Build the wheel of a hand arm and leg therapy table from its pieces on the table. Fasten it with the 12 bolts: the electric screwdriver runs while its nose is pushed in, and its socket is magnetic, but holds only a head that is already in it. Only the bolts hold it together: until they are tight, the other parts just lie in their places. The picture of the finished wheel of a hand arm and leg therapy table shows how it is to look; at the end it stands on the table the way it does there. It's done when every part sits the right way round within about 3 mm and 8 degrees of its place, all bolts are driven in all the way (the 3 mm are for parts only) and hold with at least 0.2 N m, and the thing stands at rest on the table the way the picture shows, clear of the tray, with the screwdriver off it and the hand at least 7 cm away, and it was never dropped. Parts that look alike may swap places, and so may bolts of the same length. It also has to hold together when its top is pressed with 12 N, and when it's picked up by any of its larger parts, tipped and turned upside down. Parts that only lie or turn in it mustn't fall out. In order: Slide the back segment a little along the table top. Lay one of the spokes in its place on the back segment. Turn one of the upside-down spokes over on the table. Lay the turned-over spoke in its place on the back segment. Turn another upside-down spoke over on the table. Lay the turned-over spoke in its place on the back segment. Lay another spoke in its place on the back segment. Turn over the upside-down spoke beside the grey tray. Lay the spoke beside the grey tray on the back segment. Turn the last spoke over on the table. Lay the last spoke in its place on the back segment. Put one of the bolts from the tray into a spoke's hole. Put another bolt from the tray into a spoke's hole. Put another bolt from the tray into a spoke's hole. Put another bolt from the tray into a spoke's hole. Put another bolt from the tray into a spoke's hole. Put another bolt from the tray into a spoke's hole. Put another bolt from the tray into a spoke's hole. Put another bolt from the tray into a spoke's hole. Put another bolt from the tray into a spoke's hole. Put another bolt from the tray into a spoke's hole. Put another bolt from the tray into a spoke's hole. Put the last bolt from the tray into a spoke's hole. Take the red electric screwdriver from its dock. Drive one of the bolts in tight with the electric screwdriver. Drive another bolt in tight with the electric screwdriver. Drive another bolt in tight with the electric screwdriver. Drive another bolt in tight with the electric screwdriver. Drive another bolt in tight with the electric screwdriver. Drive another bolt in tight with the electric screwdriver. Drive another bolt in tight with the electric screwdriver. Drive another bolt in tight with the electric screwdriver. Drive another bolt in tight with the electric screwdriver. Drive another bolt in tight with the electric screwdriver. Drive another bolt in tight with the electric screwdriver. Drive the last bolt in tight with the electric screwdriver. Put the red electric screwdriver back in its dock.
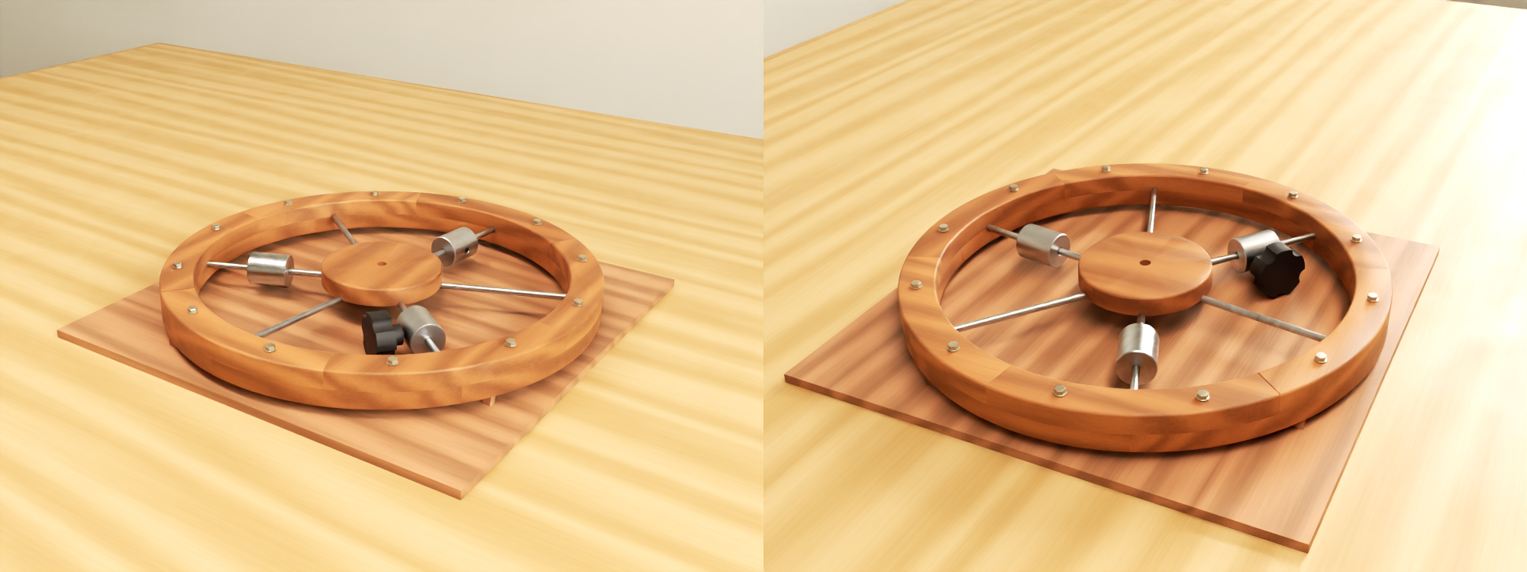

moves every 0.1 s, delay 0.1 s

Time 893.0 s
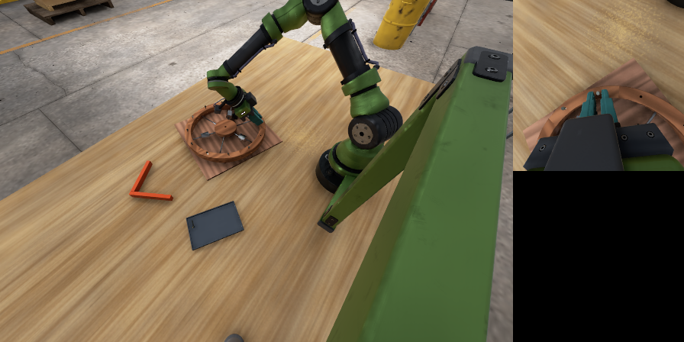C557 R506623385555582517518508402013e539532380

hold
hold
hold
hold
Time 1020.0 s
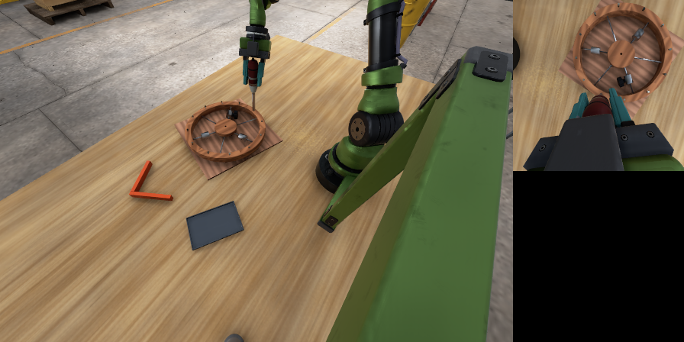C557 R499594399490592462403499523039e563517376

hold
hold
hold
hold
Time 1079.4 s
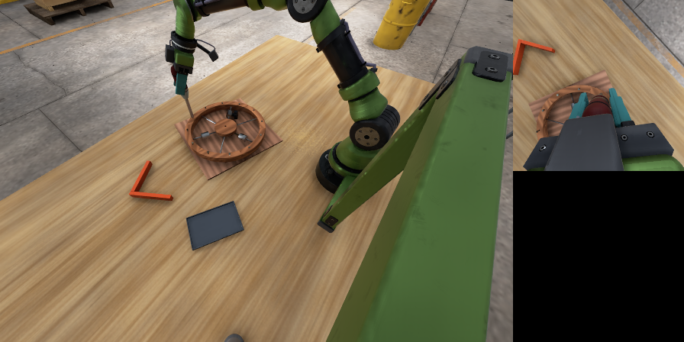C557 R436593390461591487465499594039e529529367

hold
hold
hold
hold
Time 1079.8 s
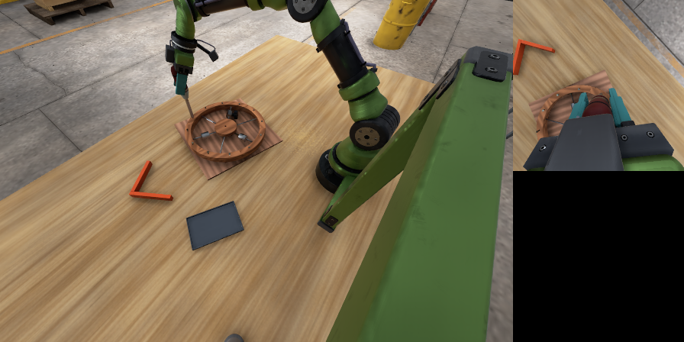C557 R436593390461591487465499594039e529529367

R500510500
hold
hold
hold
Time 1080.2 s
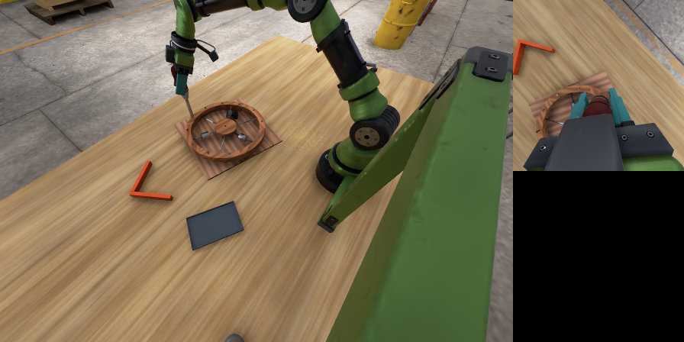C557 R436593390461591487465499594039e529529367

hold
R500510500
hold
hold
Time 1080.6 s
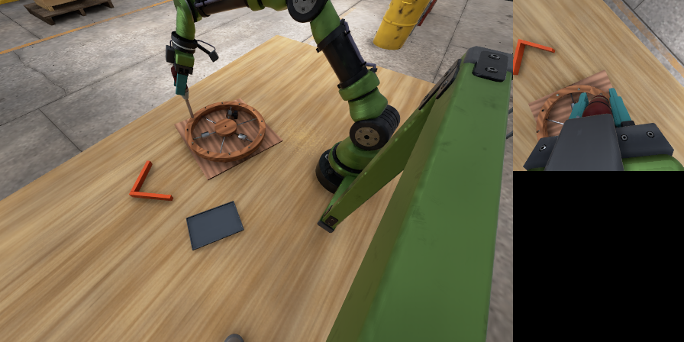C557 R436593390461591487465499594039e529529367

hold
R500510499
hold
hold
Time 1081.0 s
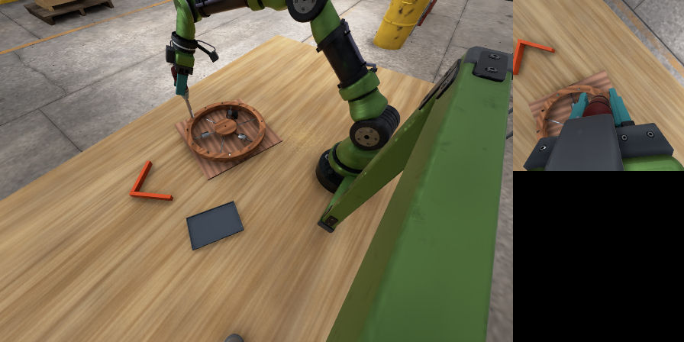C557 R436594390461591487465499594039e529529367

R500510500
hold
hold
hold
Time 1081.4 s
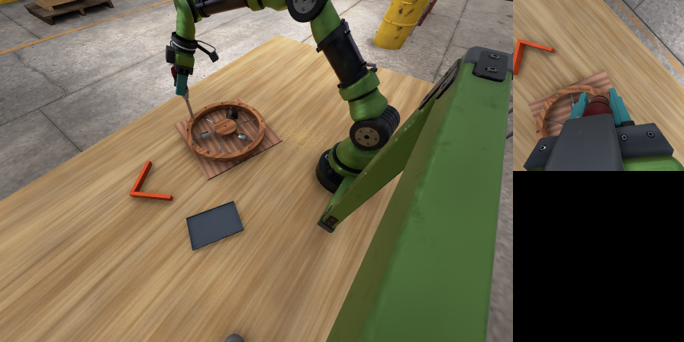C557 R436594390461591487465499594039e529529367

R500510500
hold
hold
R500510500
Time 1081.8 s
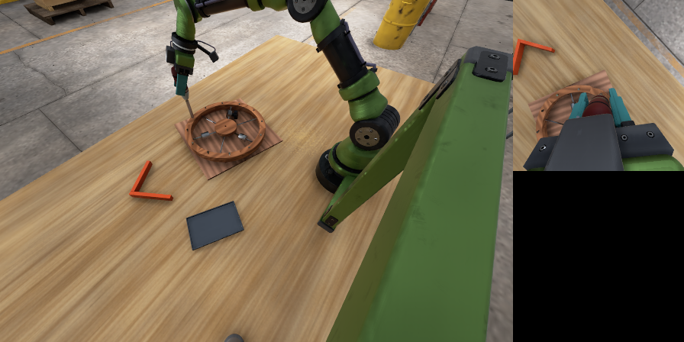C557 R436594390461591487465499594039e529529367

hold
hold
hold
R500510500
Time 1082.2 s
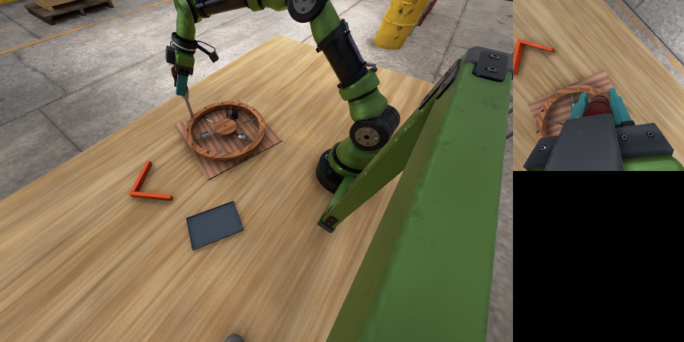C557 R436594390461591487465499594039e529529367

hold
hold
hold
R500510500
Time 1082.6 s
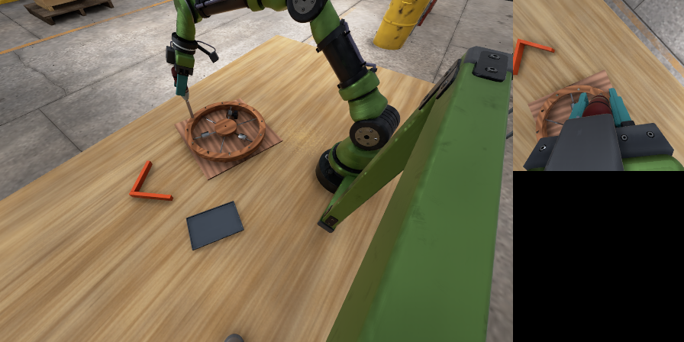C557 R436594390461591487465499594039e529529367

hold
hold
hold
R500510500
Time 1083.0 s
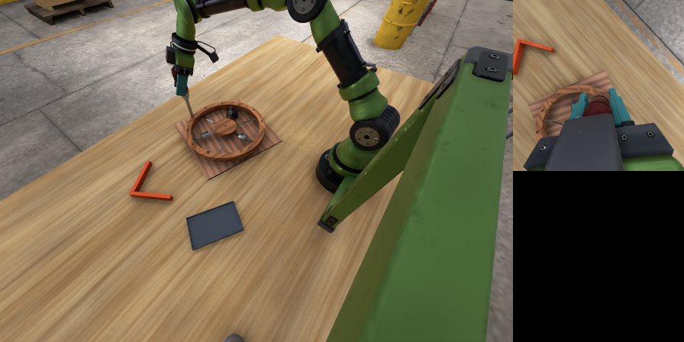C557 R436594390461591487465499594039e529529367

hold
hold
hold
R500510499
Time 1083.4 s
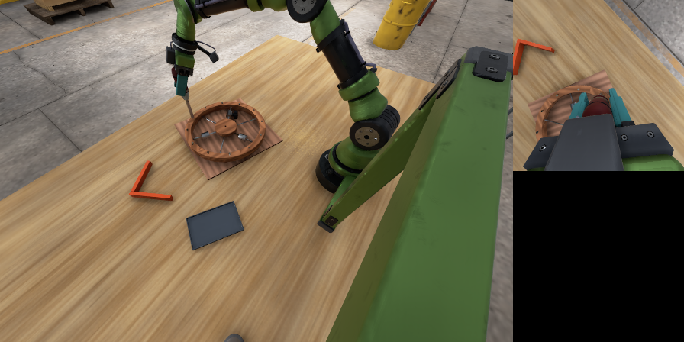C557 R436594390461591487465499594039e529529367

hold
hold
R500510500
hold
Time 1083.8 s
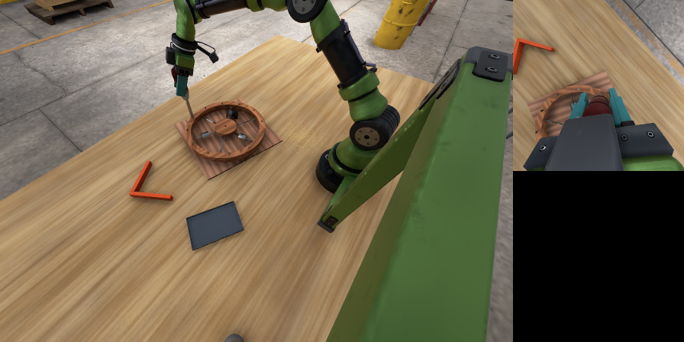C557 R436594390461591487465499594039e529529367

hold
hold
hold
hold
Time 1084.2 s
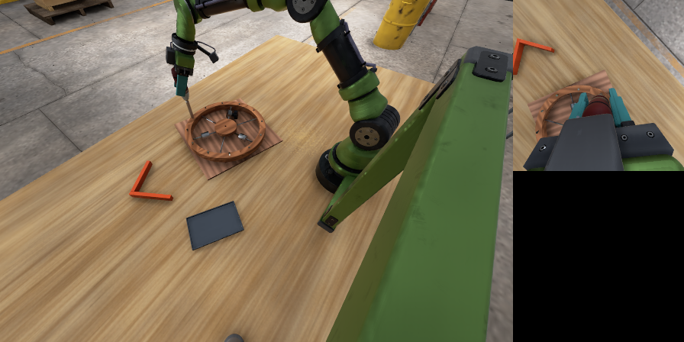C557 R436594390461591487465499594039e529529367

hold
hold
hold
hold
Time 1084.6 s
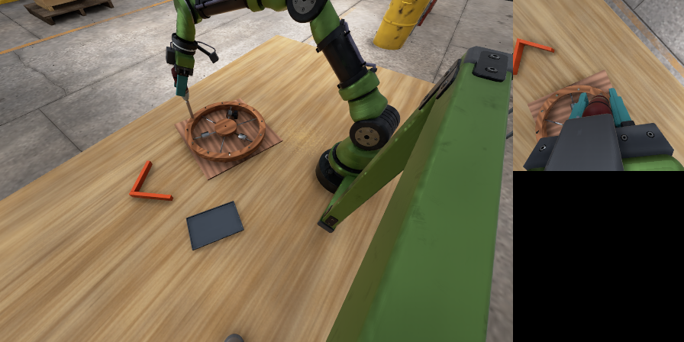C557 R436594390461591487465499594039e529529367

hold
hold
R500511500
hold
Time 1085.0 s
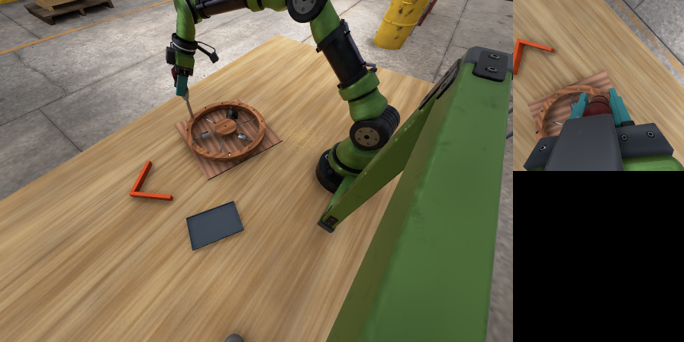C557 R436594390461591487465499594039e529529367

hold
hold
hold
hold
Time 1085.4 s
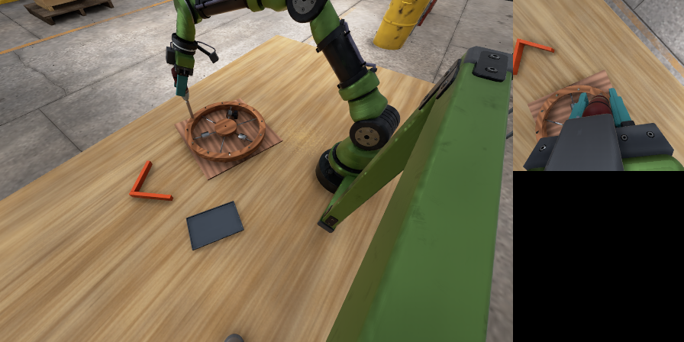C557 R436594390461591487465499594039e529529367

hold
hold
hold
hold
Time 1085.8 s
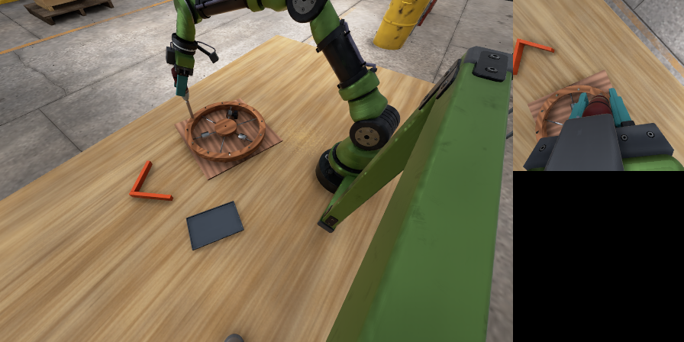C557 R436594390461591487465499594039e529529367

hold
hold
hold
hold
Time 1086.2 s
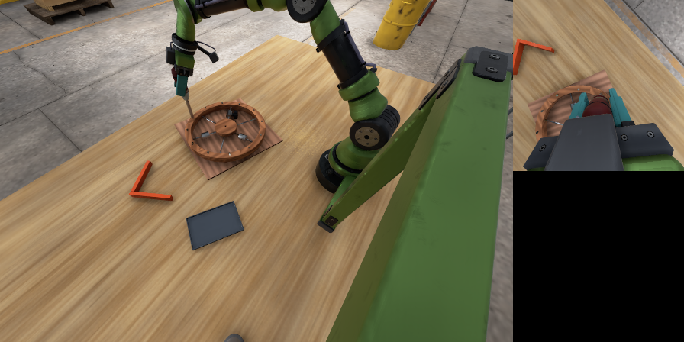C557 R436594390461591487465499594039e529529367

hold
hold
hold
hold
hold
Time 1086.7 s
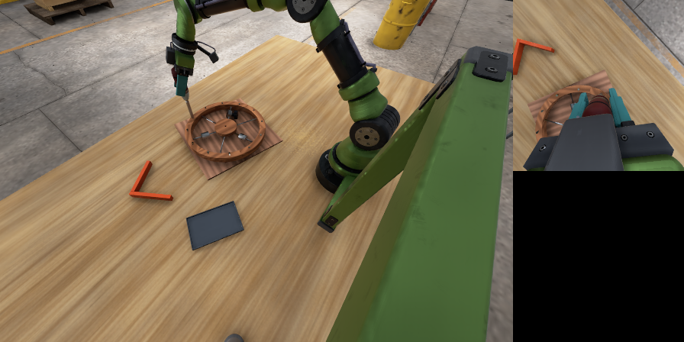C557 R436594390461591487465499594039e529529367

hold
hold
hold
hold
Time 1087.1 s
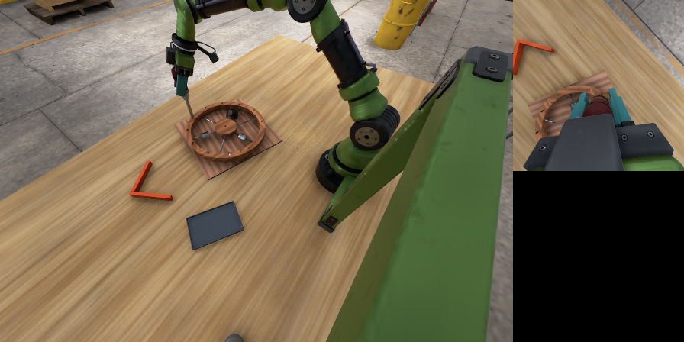C557 R436594390461591487465499594039e529529367

hold
hold
hold
hold
